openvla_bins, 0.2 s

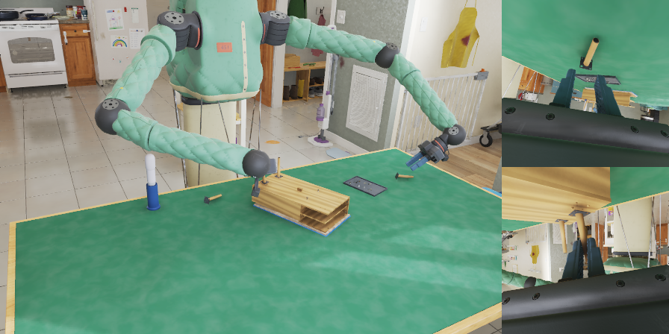R 41 12 1485, 12 10 99, -99 12 11, 8. L 674 -7 1757, -77 61 18, 11 42 -90, 30. Base. Camera 766, 2 -91 -42

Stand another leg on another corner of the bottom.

127 130 128 128 128 128 0 128 128 128 128 128 128 69 128 128 128
